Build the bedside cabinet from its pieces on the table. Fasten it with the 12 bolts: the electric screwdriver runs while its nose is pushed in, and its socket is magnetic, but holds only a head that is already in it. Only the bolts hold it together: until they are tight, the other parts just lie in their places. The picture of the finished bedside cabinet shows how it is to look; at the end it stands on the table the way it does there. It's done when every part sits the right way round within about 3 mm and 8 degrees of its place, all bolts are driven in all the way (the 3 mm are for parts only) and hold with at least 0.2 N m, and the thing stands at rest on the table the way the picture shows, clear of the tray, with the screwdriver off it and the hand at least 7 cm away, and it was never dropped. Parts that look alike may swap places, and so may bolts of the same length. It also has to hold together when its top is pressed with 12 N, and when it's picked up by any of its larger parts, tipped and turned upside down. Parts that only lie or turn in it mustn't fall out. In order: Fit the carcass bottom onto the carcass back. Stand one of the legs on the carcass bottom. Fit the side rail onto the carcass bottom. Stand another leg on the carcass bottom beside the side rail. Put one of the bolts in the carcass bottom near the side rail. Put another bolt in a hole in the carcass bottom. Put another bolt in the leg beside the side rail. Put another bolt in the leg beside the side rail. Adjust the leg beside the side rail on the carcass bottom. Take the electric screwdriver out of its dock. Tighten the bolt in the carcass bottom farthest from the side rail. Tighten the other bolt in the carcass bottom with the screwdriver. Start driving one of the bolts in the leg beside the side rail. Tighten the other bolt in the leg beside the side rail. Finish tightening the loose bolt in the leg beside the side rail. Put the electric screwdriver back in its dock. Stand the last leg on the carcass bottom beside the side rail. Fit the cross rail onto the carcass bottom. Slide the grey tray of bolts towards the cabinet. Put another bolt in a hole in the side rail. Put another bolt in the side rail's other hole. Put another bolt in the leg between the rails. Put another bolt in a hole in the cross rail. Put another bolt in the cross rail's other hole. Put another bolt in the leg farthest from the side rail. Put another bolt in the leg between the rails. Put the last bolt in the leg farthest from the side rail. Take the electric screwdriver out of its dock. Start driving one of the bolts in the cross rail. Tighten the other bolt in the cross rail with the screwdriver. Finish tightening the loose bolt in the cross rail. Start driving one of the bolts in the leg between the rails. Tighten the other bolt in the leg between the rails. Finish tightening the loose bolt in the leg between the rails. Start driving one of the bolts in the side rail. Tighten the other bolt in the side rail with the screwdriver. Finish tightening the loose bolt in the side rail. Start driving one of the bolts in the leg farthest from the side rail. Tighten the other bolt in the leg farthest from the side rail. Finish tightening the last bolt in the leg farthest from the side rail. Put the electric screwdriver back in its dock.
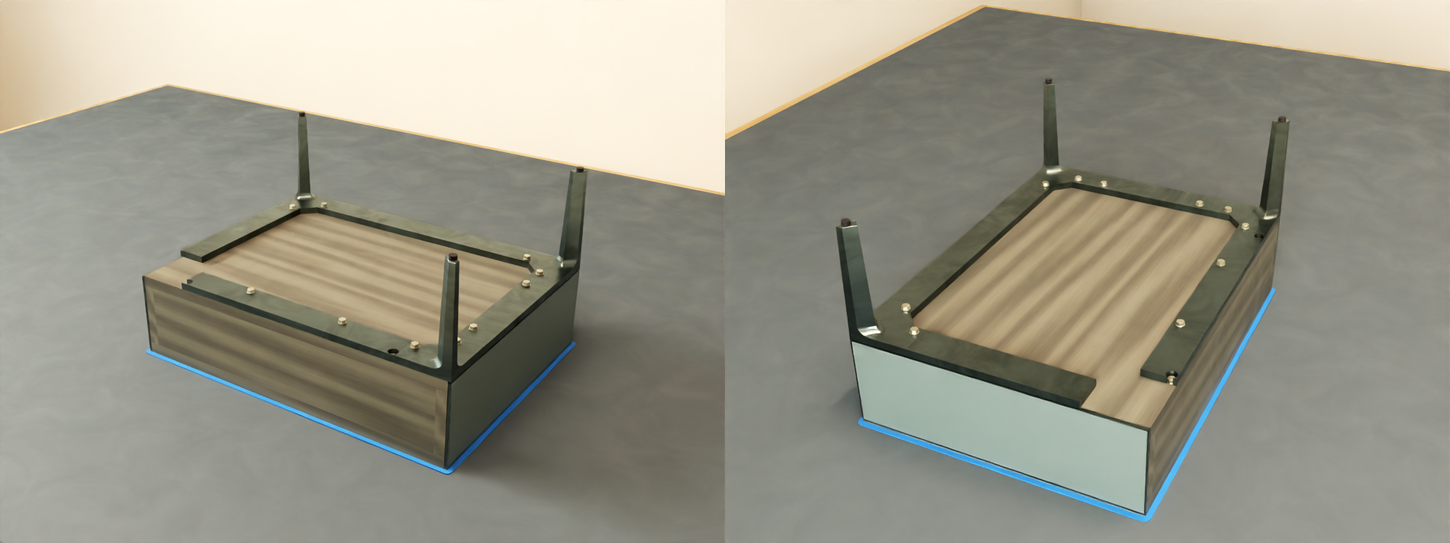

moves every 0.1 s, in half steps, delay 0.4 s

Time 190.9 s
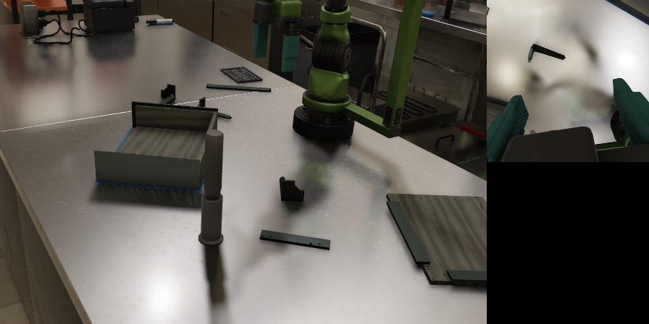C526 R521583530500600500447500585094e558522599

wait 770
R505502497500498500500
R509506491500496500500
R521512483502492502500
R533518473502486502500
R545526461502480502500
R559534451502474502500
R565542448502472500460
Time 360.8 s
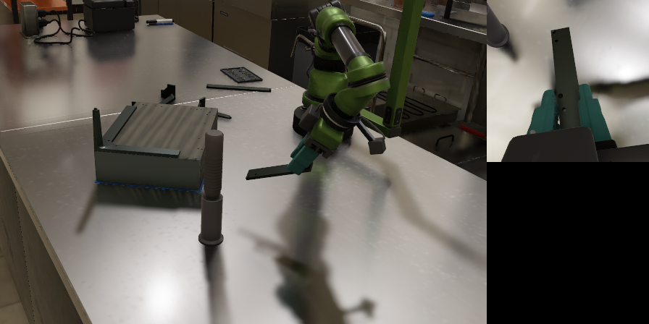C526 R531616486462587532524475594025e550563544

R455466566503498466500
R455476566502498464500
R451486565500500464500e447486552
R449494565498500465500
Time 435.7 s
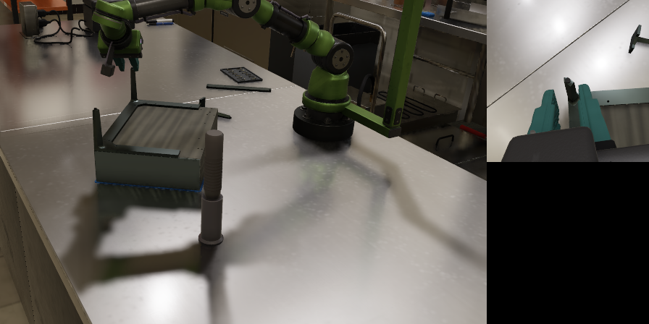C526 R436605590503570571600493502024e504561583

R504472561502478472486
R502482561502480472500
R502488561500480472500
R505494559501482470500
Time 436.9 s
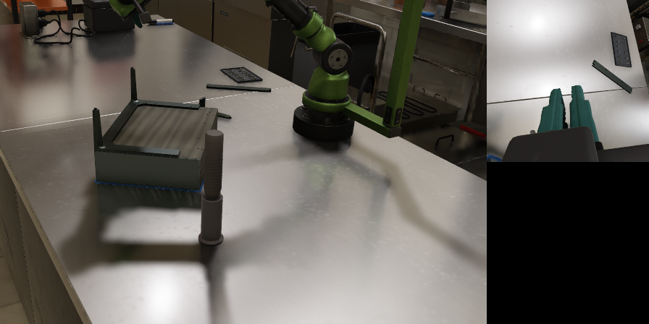C526 R438587627510567574566440545010e508547599

R520534564493486467500
R522534564491486468500
R524536565489488468500
R528540565489488468500
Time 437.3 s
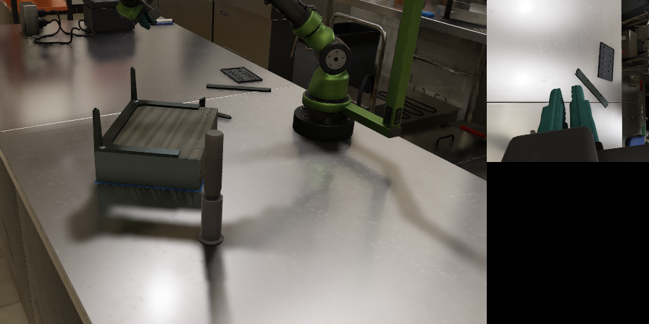C526 R440592641517566573545429554010e507547607

R532542568489488468500
R536542569487488468500
R538542569487490469500
R543544570485492469500
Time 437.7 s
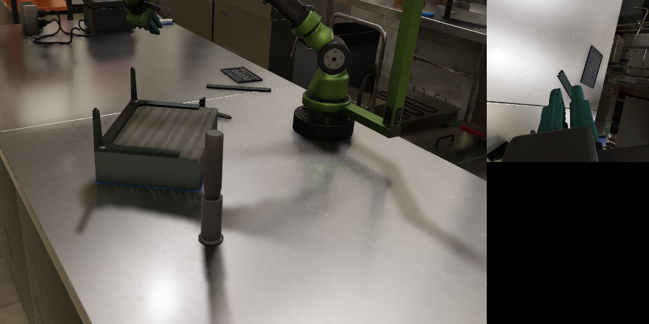C526 R445599655526565571521424562010e506548613

R548544568483492469500
R552546567482492471500e503510547
R554546565482492471500
R559546564480492472500
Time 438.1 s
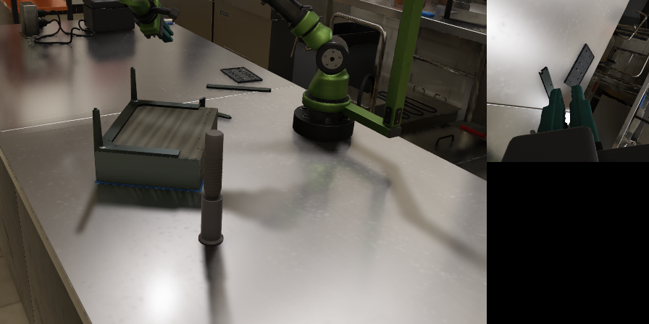C526 R452609670536564568497428569010e505550620

R561546564480494472500
R567548561480496474500
R571546560479496476500e498516522
R572542558478496476500e492516509
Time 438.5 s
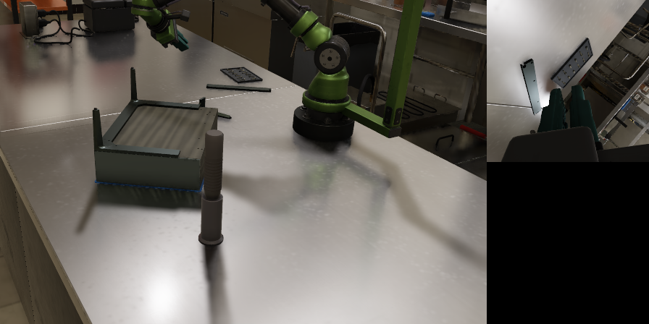C526 R463619685547563562478440577010e505553630

R572540554477496478500e489520508
R579538551479498478500e492520511
R583536548479500480500e492522513
R584538544477500482500e493524517
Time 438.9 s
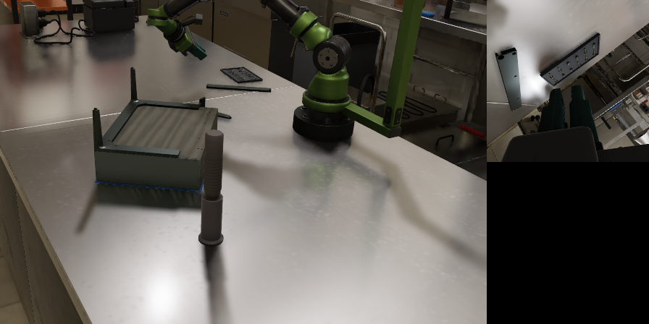C526 R477629699557562555465459584010e505556637

R581538539478500484500e493528519
R572532532482500485500e492526513
R557522523486500488500e492524509
R538514514489500492500
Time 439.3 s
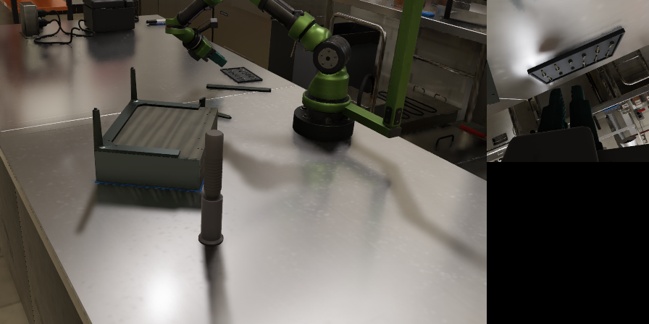C526 R491636709565560547458477588010e503561639

R523510508494500497500e496510501
hold
hold
hold
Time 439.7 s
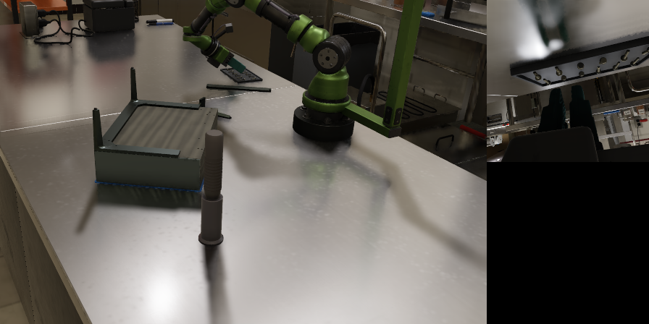C526 R509644717573558537457497590010e502566643

hold
R500500500
hold
hold
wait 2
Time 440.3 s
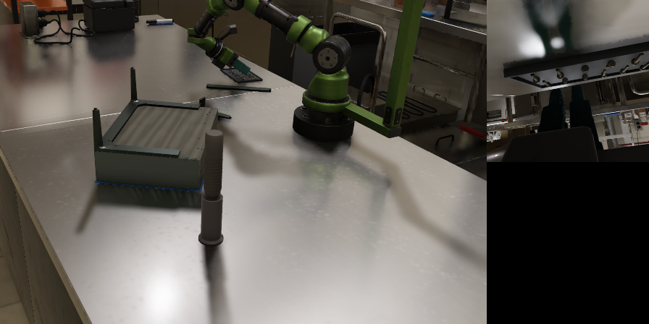C526 R512645718574558536457500590010e501567643

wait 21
R502502500
R506504501
R512508504498502500500
R515512505500504500500
R517512505e494512501
R515510505
R508508503500500500500
R506506503
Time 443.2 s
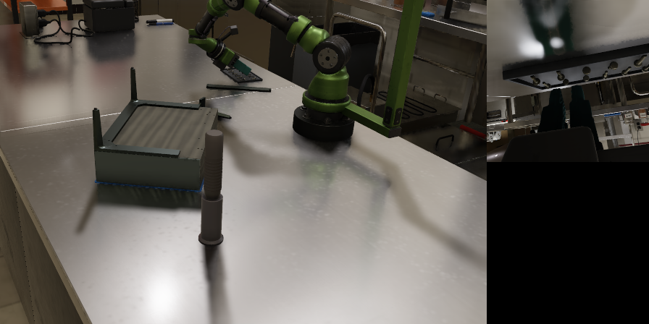C526 R513646719574558535457500590010e501568643

R504504503
hold
hold
R500502500500500500490
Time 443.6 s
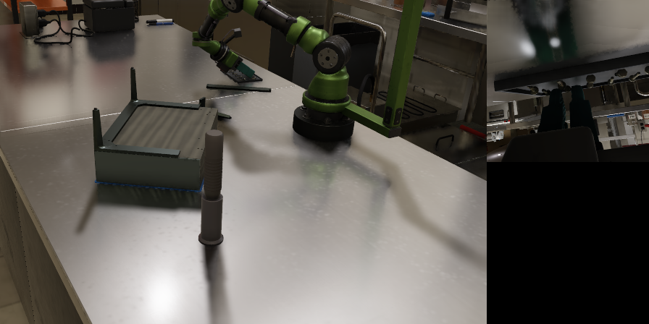C526 R516648720574558534458500591010e501569644

hold
hold
hold
hold
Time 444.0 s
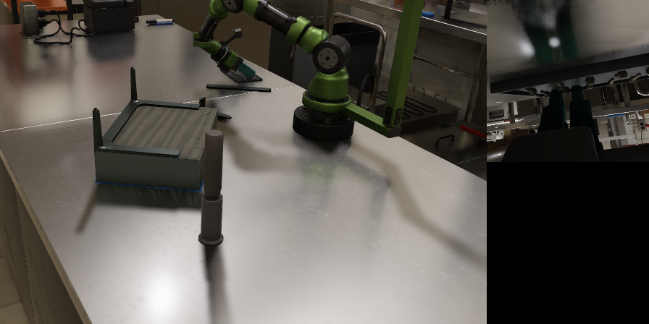C526 R517649720574557534459500591010e501569644

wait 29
R500500500
R500496500
R498488498498500502500
R498478489496498501500
R494472477493496505500
R490466462489494508500
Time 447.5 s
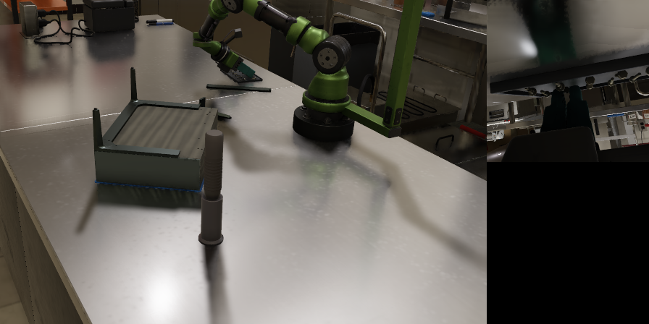C526 R517649720574557534459500591006e501569644

R485464443484492514500
R482466420479488517500
R478468407477484519500
R479468403474484520500
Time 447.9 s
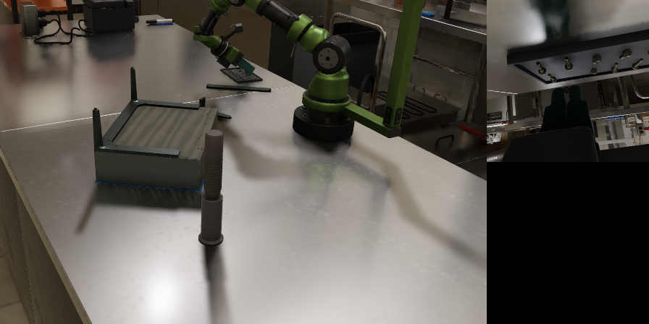C526 R516645718573560534457501590006e502564642

R479470403474484520500
R475472401477482519500
R473474401477482519500
R473476401477482519500
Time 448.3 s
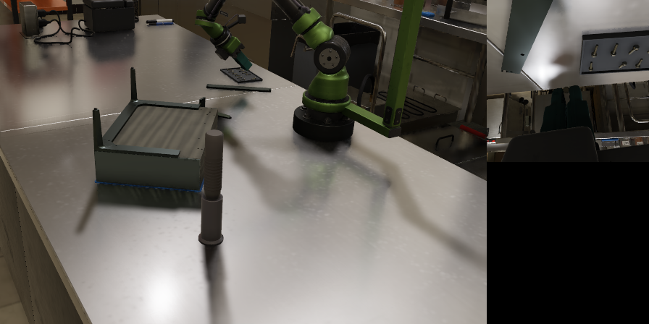C526 R512636699560574530446509584006e510548633

R473476401478480521500
R473478402478480521500
R473482402479480519500
R473486402479480519500
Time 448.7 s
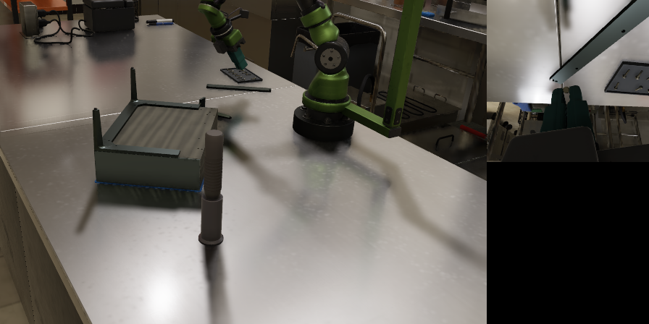C526 R507630678545587523434514574006e524533624

R474490399479480519500
R474494397479480519500
R476496395479480519500
R476496395479480519500
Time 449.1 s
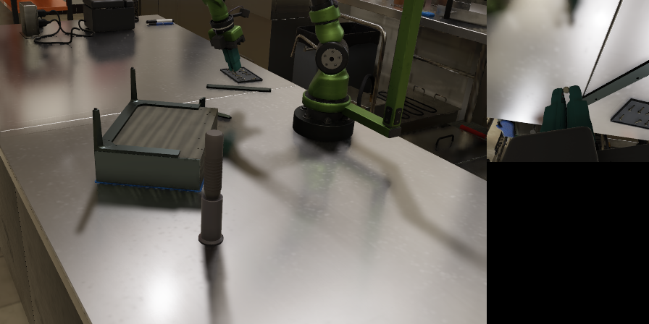C526 R501626657528595515421514560006e538526618

R478496395477478517500
R480496396477478517500
R482500396475480516500
R485506394475480514500
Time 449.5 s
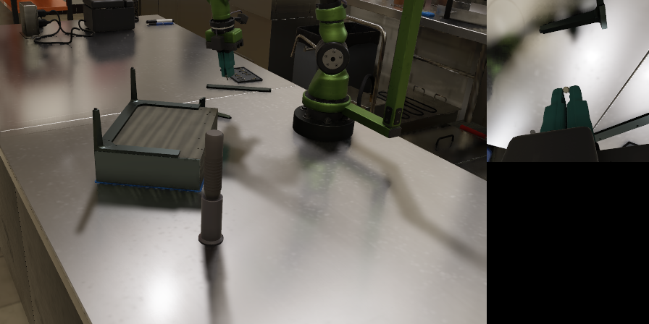C526 R497625634513599503412510546006e548522615

R485510394473478514500
R487514395474478512500
R488514401476480510500
R492512414478484509500
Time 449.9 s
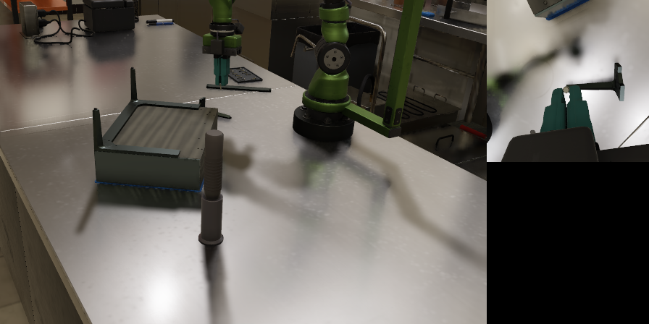C526 R493624612502599487405506530006e554521612

R494508434483488507500
R497506457487492504500
R498504475492494501500
hold
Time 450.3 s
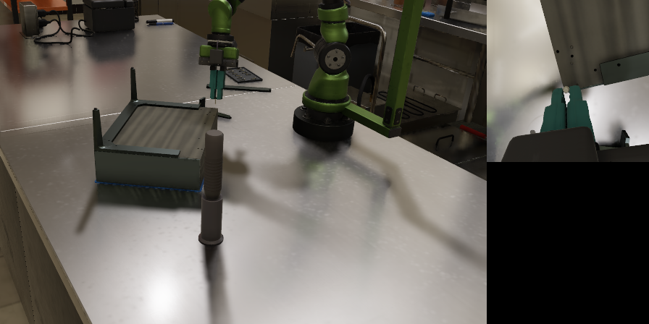C526 R490627590497595470401502514006e551522611

hold
hold
hold
hold
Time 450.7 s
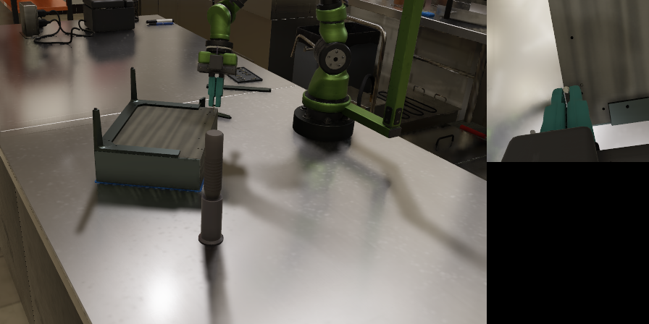C526 R490628581497593462400500508006e549522610

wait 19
R500502500
R502506500
R502508498
R500508498
R500506500
R500506500
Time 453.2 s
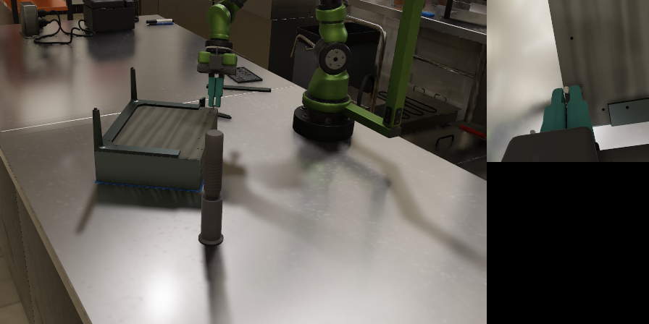C526 R490628582497593462400500508006e548522610

R502506500
R502504500
R502504500
R500506500
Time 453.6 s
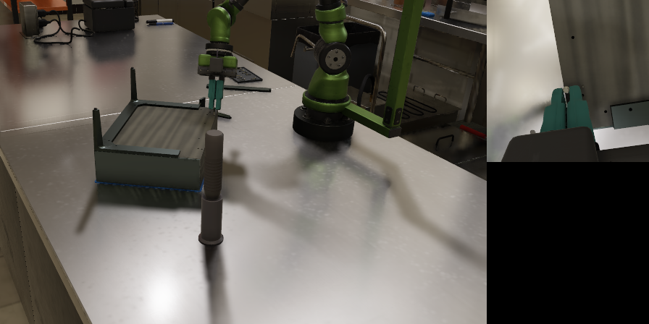C526 R490630581497593462400500508006e547523610

hold
R500502500500500500500
hold
hold
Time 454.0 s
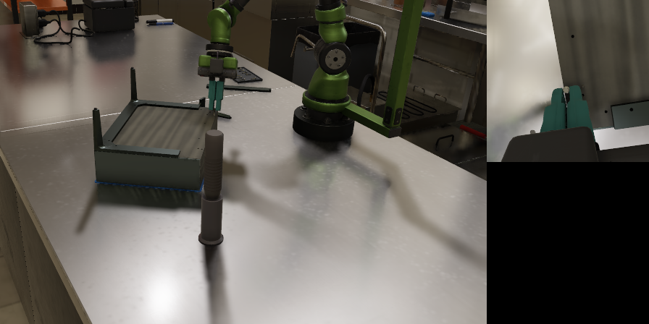C526 R490631582497592462400500508006e547523610

hold
R500500500500500500515
R500500500500500500506
hold
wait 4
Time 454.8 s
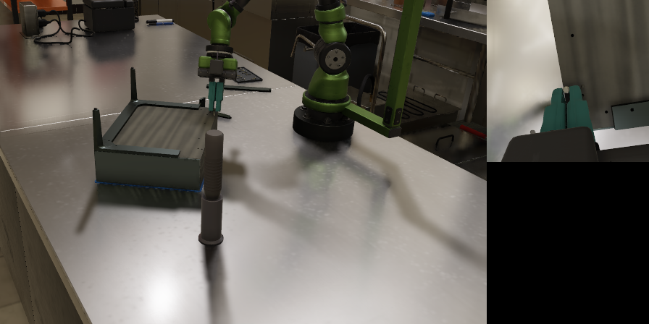C526 R490631582497593462400500508006e546523610

hold
hold
hold
hold
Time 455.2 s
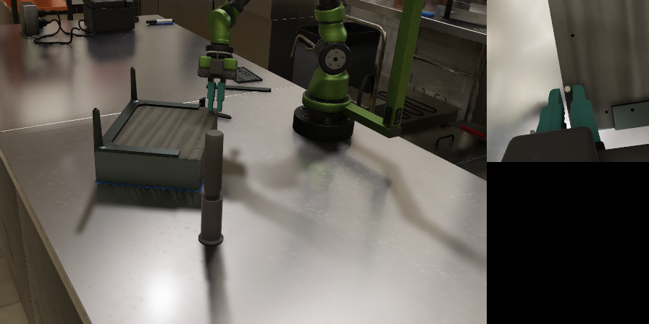C526 R490631582497593462400500508012e546523610

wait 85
R500498500
R500494500
R500488502
R500484512504502499500
R500484526507504497500
R496490548511506494500
R493498572515508492500
R490508589520512489500
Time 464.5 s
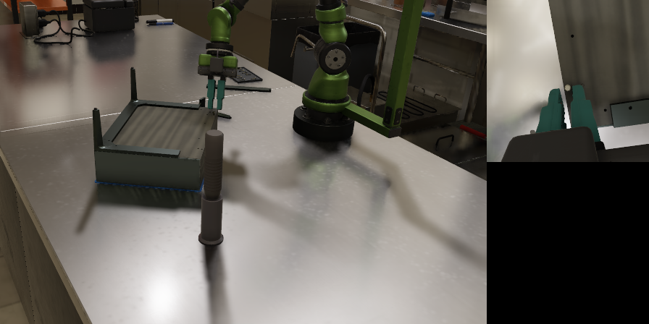C526 R490629582497593463400500508012e547523610

R486516601522516487500
R485520607524518488500
R485520607524520488503
R483518605522520487500
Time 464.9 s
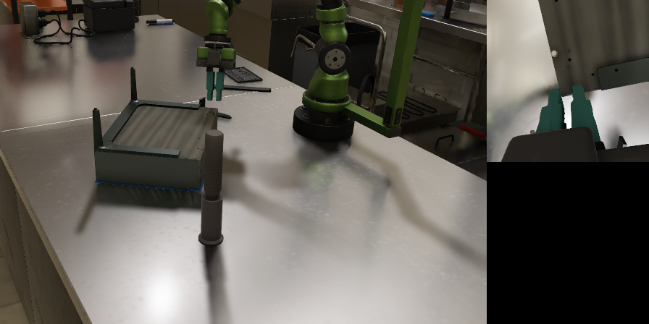C526 R489628594499596472401503513012e549522611

R483518603522522487500
R485518603524524488500
R487518605524524488496
R487516603522524487500
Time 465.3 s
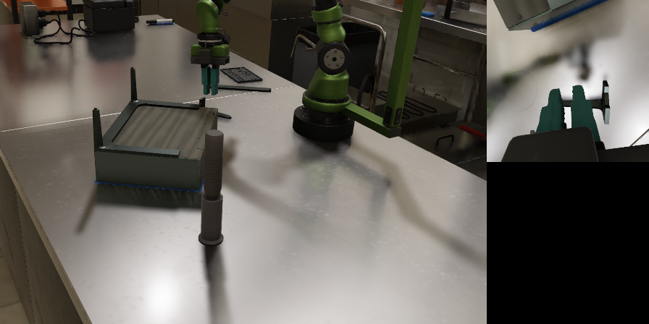C526 R485632617506599488404509528012e542524613

R490514600522524487500
R494514600525524486500
R498514599525524486500
R503512598523524483500
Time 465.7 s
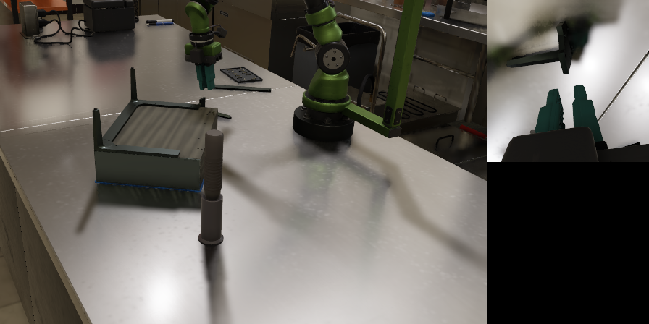C526 R482636639515599503412512546014e531529615

R509512597523524483500e445548511
R513512595523522483500
R516512592523520481500
R524510593523520481500
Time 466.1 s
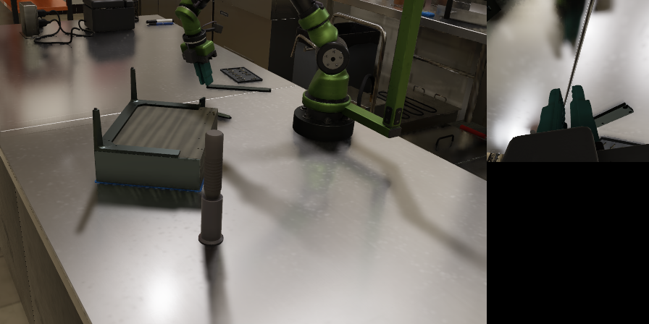C526 R481639661527595516423511563011e519536618

R528510590523520481500
R532510590524520479500
R534510589522520477500
R540510590520518475500
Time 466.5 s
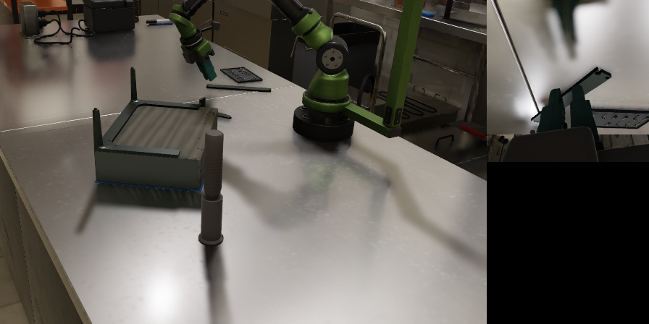C526 R484641681543587525436509577011e508547622

R545512588520516475500
R542510578518514479500
R535508562513510482500
R525506545510506487500
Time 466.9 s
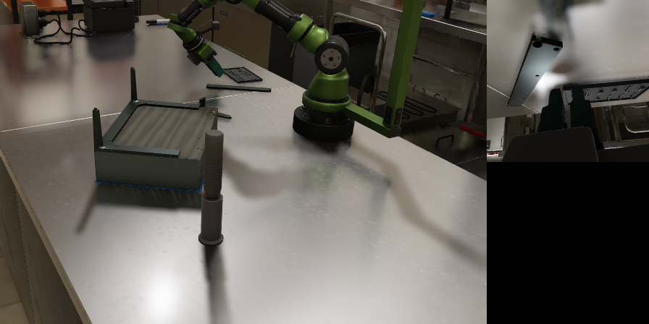C526 R491643701560574531450505587011e500561629

R516504527507504493500
R506500513
hold
R500500500500500500500
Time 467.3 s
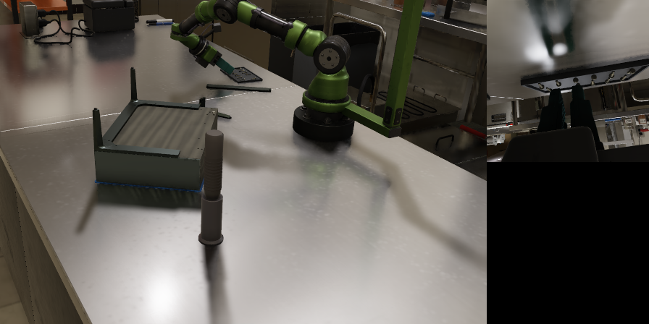C526 R499645716573560532459501591011e496576639

hold
hold
hold
hold
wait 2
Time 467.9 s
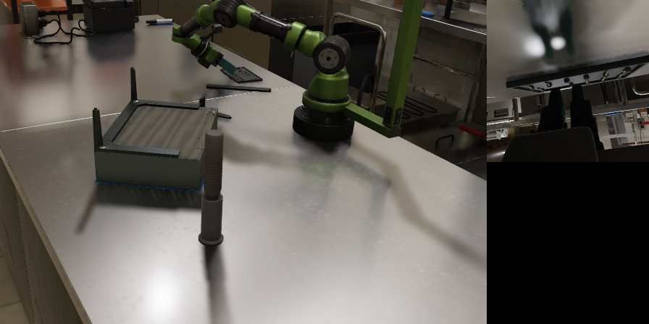C526 R500645719575558532460500592011e496579642

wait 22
R502500500
R506504503500502500500
R510508504
R513510506500504500500
R515510506
R513510506500502500500
R510508504
R508506503
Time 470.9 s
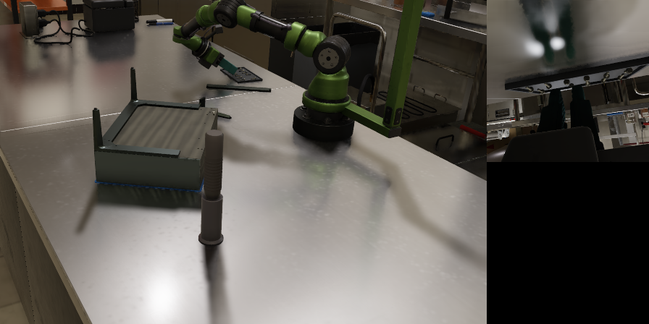C526 R501646719575558532461500592011e496580642

hold
hold
R500500500500500500489
hold
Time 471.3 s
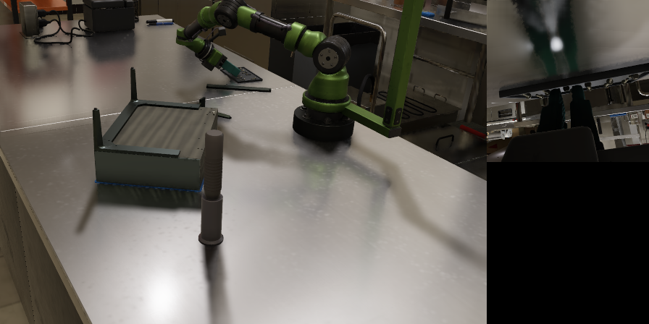C526 R504648720576558530463500593011e497580643

hold
hold
hold
hold
hold
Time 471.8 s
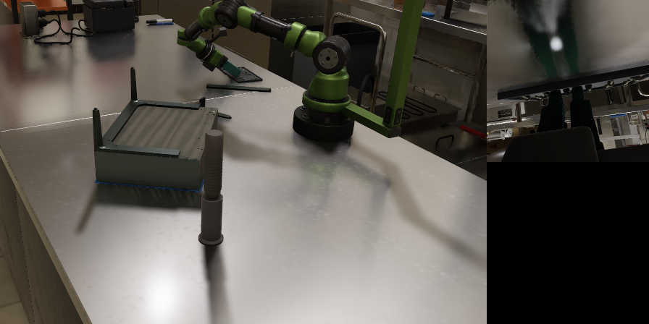C526 R504649720576558530463500593011e497580644

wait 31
R500498500
R500492498
R499484494
R496478485499500504500
R495474469496498510500
R492474448496496514500
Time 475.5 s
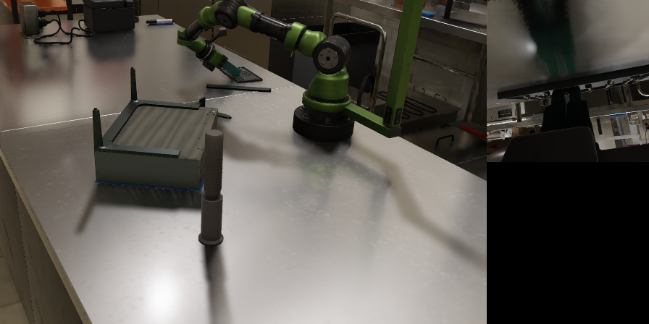C526 R504648720576558530463500593006e497580644

R485478427493494517500
R480484410490492523500
R478486399490490525500
R478482395488490524500
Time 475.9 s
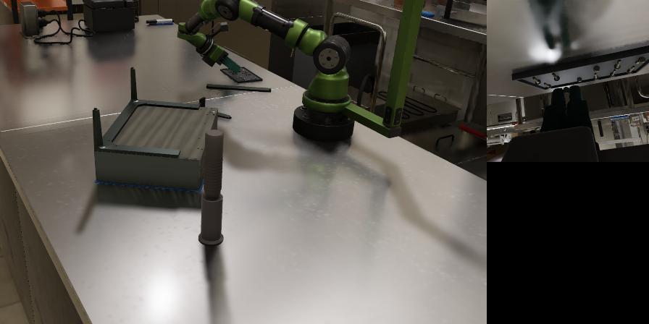C526 R504643716573562530462499592006e497574640

R480482396488490524500
R484484398486490524500
R484486398486490524500
R482486400486490522500
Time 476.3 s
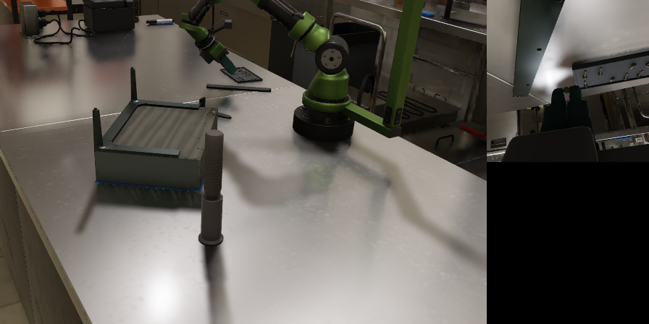C526 R500640696559575531455498590006e502556627

R482486400486490522500
R482486398485490520500
R483482394485490520500
R483480394485490520500
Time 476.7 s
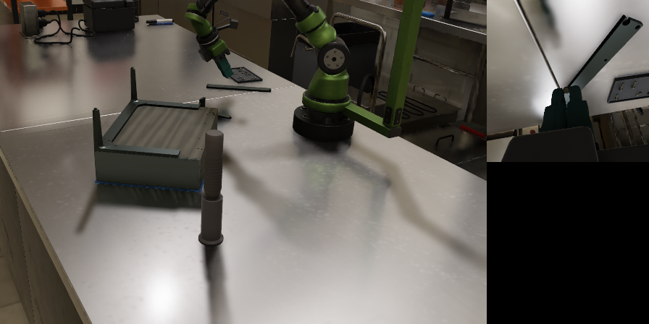C526 R496636674542587527449498586006e514540616

R483482394485490520500
R483486392483488518500
R485488392483488518500
R485488392485490518500
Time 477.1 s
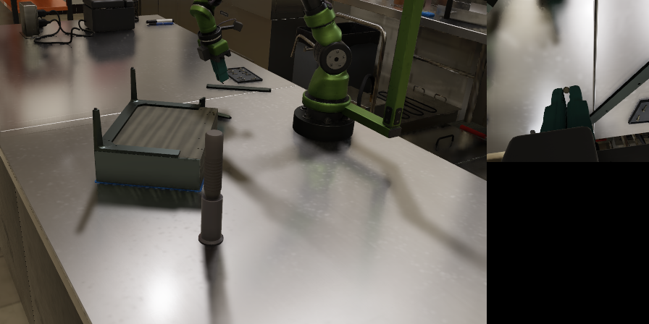C526 R493633651526595520442498582006e528530611

R485488392485490518500
R487488393485490516500
R489490393483490516500
R491490391484490514500
